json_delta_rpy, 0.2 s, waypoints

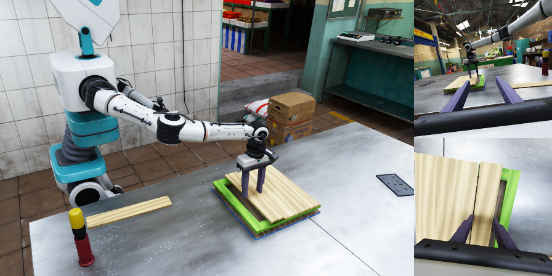R 488 -593 823, 0 -2 -100, -100 4 0, 56. L 389 -165 922, 1 -100 0, -100 -1 0, 76. Base. Camera -137 -1309 1555, 45 76 -47, 87 -50 2

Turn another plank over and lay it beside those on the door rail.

{"right": {"position": {"x": 1.6, "y": 1.3, "z": -6.0}, "rotation": {"roll": -0.2, "pitch": 0.1, "yaw": 0.0}, "grip": 0.36}, "left": {"position": {"x": 0.0, "y": 0.1, "z": 0.0}}}
